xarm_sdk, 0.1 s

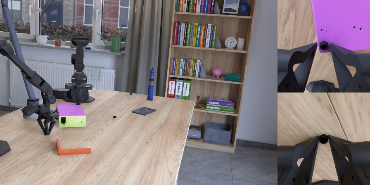R 198 -211 772, 0 0 -100, 88 -47 0, 20. L 212 115 842, 0 1 -100, -92 -39 -1, 28. Camera 897 -1465 1298, -21 95 -22, 97 23 7
right.set_servo_cartesian([198.2, -210.9, 772.3, 179.9, -0.1, 62.0])
right.set_gripper_position(251)
left.set_servo_cartesian([212.0, 115.3, 842.5, -179.6, 0.4, -67.3])
left.set_gripper_position(365)

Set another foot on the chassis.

right.set_gripper_position(200)
left.set_servo_cartesian([211.0, 116.8, 843.0, -179.7, 0.9, -67.3])
left.set_gripper_position(429)
